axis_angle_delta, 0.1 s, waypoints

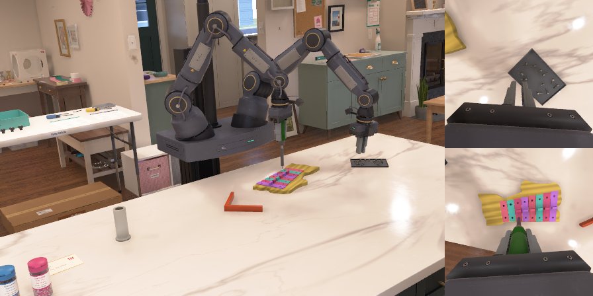R 354 80 930, 0 0 -100, 35 -94 0, 29. L 484 391 832, -14 -1 -99, 10 99 -2, 12. Base. Camera 1759 -1112 1434, -80 52 -28, 56 83 -7

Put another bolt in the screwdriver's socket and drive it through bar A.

right position: 0.0 0.0 0.0; rotation: 0.67 0.58 -0.46 0.5; gripper: 0.0
left position: 2.0 5.0 -2.4; rotation: -0.06 -0.20 -0.98 35.7
base: 0.0 0.0 0.0
